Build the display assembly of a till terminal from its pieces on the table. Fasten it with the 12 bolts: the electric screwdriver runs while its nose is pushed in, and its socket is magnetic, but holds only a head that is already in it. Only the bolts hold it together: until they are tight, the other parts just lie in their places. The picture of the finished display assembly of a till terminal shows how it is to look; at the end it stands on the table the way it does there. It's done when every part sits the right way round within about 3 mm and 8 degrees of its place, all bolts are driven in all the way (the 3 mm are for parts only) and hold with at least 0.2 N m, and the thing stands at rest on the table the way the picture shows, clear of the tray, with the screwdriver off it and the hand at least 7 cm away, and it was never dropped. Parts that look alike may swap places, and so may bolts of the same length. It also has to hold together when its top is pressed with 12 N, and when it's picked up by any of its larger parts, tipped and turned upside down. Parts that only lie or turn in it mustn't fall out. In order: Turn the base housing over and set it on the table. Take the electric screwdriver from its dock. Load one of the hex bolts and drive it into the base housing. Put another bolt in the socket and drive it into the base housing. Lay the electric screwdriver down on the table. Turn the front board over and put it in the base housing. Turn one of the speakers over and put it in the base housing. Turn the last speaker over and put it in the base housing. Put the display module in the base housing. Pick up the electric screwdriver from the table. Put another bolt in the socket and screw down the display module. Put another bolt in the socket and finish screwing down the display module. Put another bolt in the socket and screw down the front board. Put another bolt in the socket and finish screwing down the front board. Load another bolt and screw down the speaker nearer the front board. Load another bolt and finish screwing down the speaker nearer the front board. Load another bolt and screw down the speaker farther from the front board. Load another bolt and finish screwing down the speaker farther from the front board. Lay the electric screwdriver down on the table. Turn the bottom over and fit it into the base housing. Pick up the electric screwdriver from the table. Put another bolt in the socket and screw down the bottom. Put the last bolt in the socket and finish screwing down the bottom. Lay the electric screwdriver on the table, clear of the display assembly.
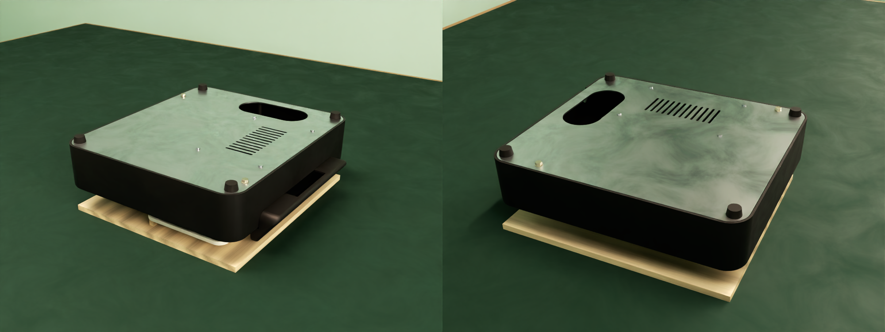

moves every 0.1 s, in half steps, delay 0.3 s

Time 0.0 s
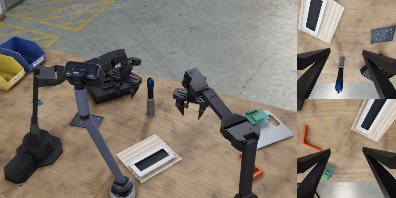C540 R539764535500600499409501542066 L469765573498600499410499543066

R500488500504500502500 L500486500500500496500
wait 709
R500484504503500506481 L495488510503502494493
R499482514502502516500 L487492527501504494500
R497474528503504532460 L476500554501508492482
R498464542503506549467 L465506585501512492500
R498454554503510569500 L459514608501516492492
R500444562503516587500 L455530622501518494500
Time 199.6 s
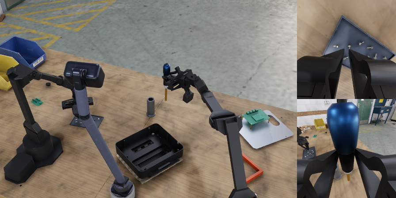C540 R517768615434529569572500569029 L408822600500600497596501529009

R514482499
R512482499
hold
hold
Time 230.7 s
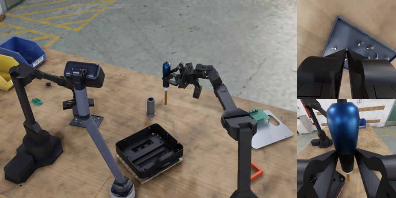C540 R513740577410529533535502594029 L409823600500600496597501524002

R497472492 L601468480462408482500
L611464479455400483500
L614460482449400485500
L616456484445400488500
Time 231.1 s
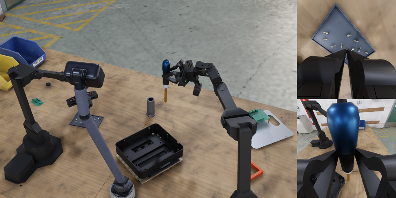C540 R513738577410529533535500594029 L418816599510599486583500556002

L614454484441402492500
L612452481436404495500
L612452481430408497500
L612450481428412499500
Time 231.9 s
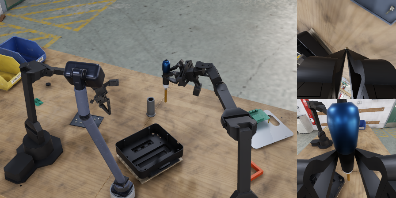C540 R513738577410529533535500594029 L451806591547578459487553584002

L612450485409430509500
L612450487406436511500
L612448487404440510500
L610448489400444510500
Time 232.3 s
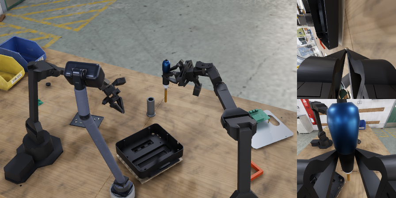C540 R513738577410529533535500594029 L468800587564559451453580536002

L610448489398448510500
L608448487396454510500
L606448485395458509500
L598450484399464508500
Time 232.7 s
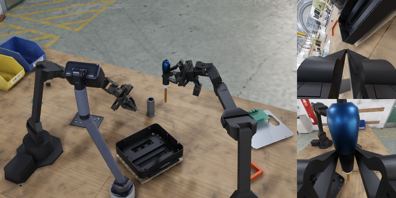C540 R513738577410529533535500594029 L484795584577538449443576470002

L590454487409470507500
L575456492423476504500
L561460498439482502500
L546452499458486498500
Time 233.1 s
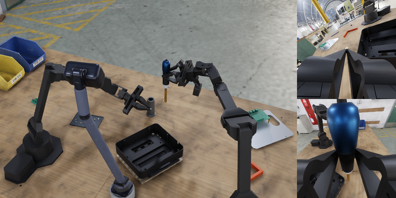C540 R513738577410529533535500594029 L500789581587517454451536420002

L532434497477492494500
L525424494491496491500
L519424494
L513424495
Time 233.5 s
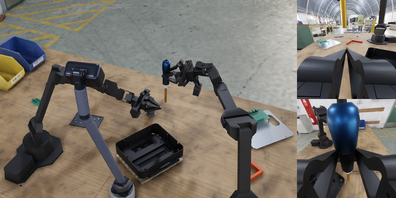C540 R513738577410529533535500594029 L510786579592504460460499408002

hold
hold
hold
hold
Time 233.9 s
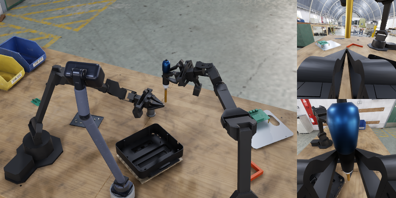C540 R513738577410529533535500594029 L513782578592502461462493408002

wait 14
L502448498
L502444498
L504442498
L504438496
L504436496
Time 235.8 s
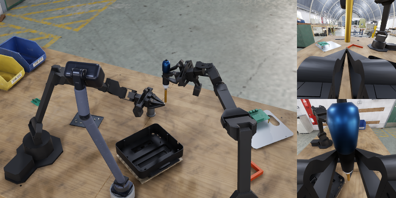C540 R513738577410529533535500594029 L513780578592502462462494408002

L505436494
L505436494
L505434494
L504432496
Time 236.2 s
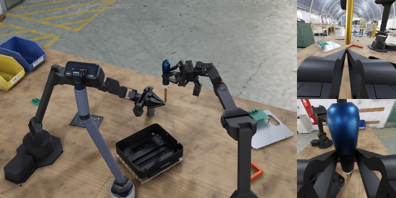C540 R513738577410529533535500594029 L514779578592503462462493408002

L504432496
R497470492506500505500 L504430498
L502428498
L502430498
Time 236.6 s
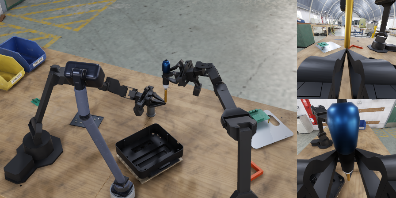C540 R513738577410529533535500594029 L514778578592503461462493408002

L504428496505500488500
L504428496507500491500
L502428498509500495500
R495472489 L500428498510500497500
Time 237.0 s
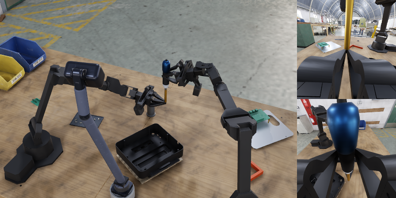C540 R513738577410529533535500594029 L515777578592504461462493408002

L498428498510500497500
L498428498511500495500
L498430498509500493500
L500430498
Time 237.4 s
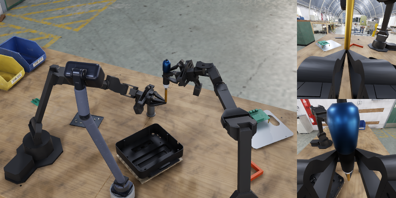C540 R514738577410529534535499594029 L515777578592508462462492408002

hold
hold
hold
hold
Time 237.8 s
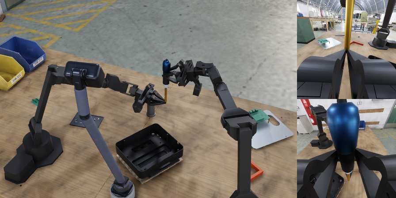C540 R513738577410528534535500594029 L515777578591513462462493408002

hold
hold
hold
hold
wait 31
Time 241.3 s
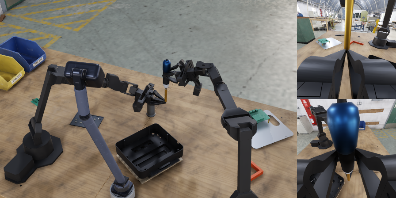C540 R514737577410528534535500594029 L515777578591513462462494408002

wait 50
L500434498
hold
hold
hold
hold
hold
hold
hold
hold
hold
hold
hold
hold
hold
hold
hold
hold
hold
hold
hold
hold
hold
hold
hold
hold
hold
hold
hold
hold
hold
hold
hold
hold
hold
hold
hold
hold
hold
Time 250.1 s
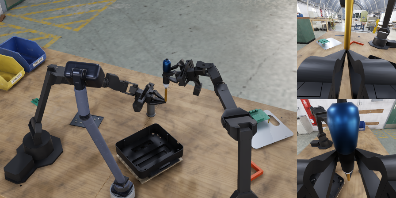C540 R514737577410528534535499594029 L515776578591513462462494408002

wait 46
R495478489 L500440498503500488514
R497474492504500502500 L500444500503500488509
R499470494 L500448500
hold
R499462488508500505500 L492454503505500490500
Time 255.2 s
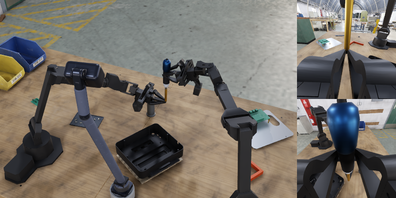C540 R514737577410528534535499594029 L515776578591513462462494408008

R501450474510500505500 L473464509505500494500
R502446460 L451474507506508497500
R503448450 L430482493510522503500
R504450444 L419484468515540508500
R502462446 L408482440523558514500
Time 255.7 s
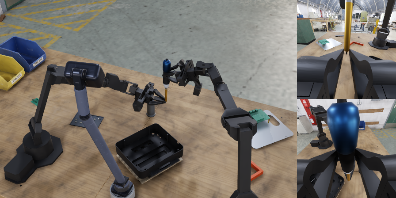C540 R514738577410528534535500594029 L514776578591513462462495408011

R499472448 L400486415532572521500
R499476448 L395496403541582528500
R500480444 L405502392551582535500
R502482440 L420510379562580543500
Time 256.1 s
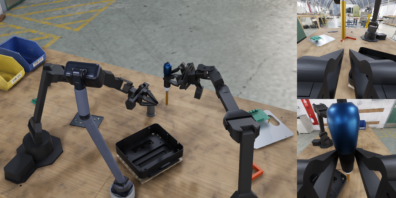C540 R514738572410529534535500594029 L503778575582521447447496415011

R503484436508502505500 L441516367574570548489
R505488434 L468526364582558547500
R503492432 L493528369588544539500
R503496428 L519526377591528529500
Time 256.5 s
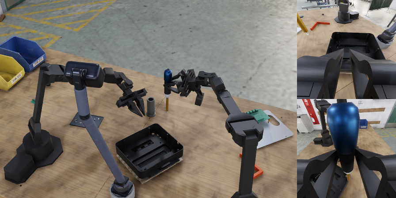C540 R515743565410529534535499594029 L487784559545550426416495445011

R501500428 L542526386591514519500
R501506428506502505500 L563520396586502509500
R499512430 L576512403581496498500
R499520434502504504500 L583506412575492492500
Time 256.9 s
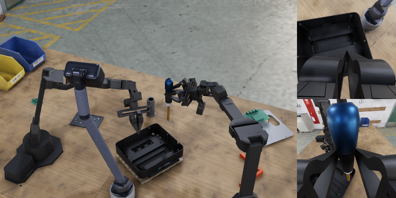C540 R515748556411529534536499593029 L483791537508587451407489466000

R499532448502504504500 L580504424566490487500
R497554468 L567504438552490487500
R498566484 L548506459535492490500
R498566496504502504500 L530510481521496492500
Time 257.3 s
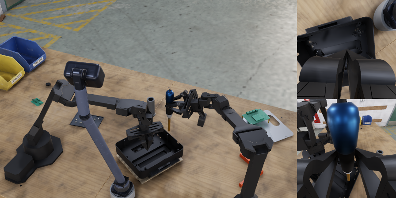C540 R515755546411530534536500593029 L493797520503600495407501462000

R500562502 L518508498509498493500
R504544504
R507528507
R507514507
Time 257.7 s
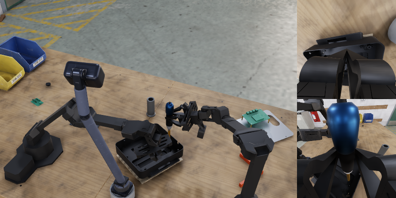C540 R515768542411529535536499593029 L501801511507598519409514460000

R507506507 L504488502500498496500
R504498504
L504488502
hold
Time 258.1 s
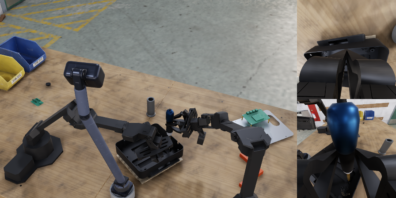C540 R516776542411530535537500593029 L502802511508598520409515461000

hold
hold
hold
hold
hold
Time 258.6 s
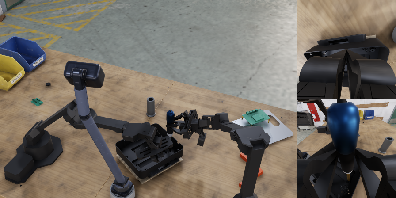C540 R516777542411530535537500593029 L502802511508598520410516460000

hold
hold
hold
hold
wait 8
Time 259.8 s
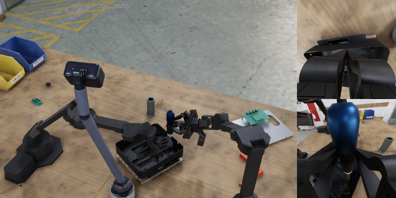C540 R516777542411530535537500593029 L502802511508598520410516460000

hold
hold
hold
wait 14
R502488502 L502480502
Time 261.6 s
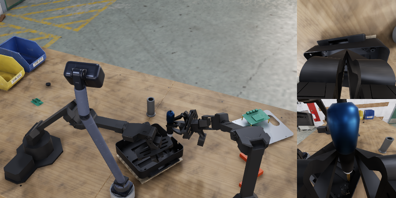C540 R516778542411530535537500593029 L502802511508598520410516460000

R504494502 L500474504
R506496503
R506498505 L500472504
R506496505
R504494504
R504492504
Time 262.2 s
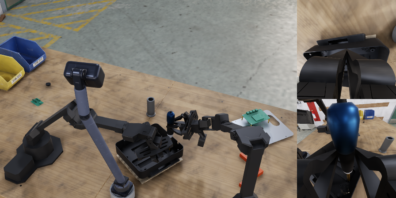C540 R517779542411530535537500593029 L502802511508598520410515460000

R502492504
R501492506
R501492506
R503490506
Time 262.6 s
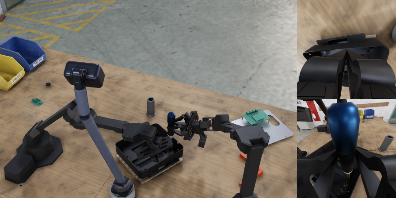C540 R517780543411530535537500593029 L502802511507598521410515460000

hold
R504490504
R502490504
R495488506
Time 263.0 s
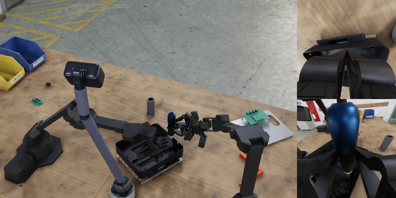C540 R518780543411529535537500593029 L502802511507598521410515460000

R489484505
R489482507
hold
R495484508
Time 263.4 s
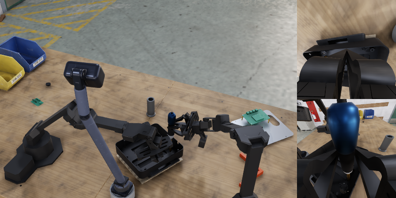C540 R518780543411529535537501593029 L502802511507598521410515460000

R501486510
R503486510
hold
R503486508
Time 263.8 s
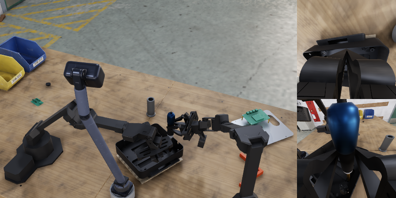C540 R517780543411529535537501593029 L502802511507598521410515460000

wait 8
R503482510
R505480511
hold
R505480511
hold
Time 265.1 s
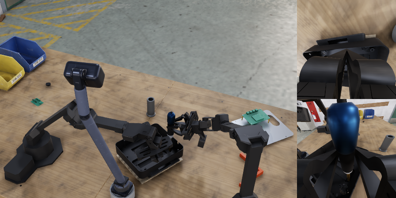C540 R517780543411529535537501593029 L502802511507598521410515460000

R499478510
R495474508
R491472507
hold
R492474503
R498478502
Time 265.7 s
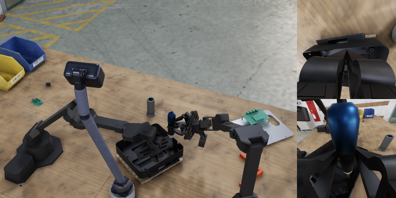C540 R518780544411530535537501593029 L501802511507598521410515460000

R500480500
hold
hold
hold
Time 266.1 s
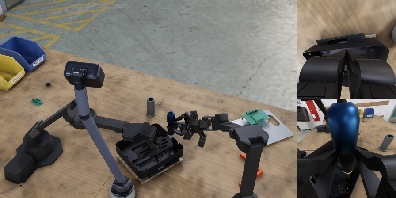C540 R517780544411530535537501593029 L501802511507598521410515460000

hold
hold
hold
hold
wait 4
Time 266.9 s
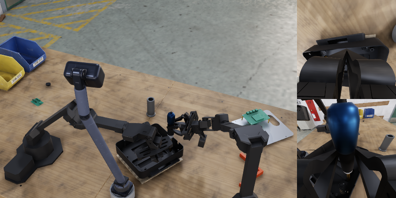C540 R517781544411530535537501593029 L501802511507598521410515460000

R498478500
R496478498
R494478497
R494478497
R494478497
R498480500
R502482502
R504484504
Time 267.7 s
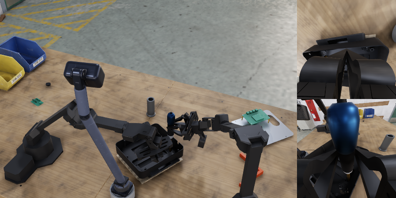C540 R517781543411530535537501593029 L501802511507598521410515460000

hold
hold
R498486502
R496486500
hold
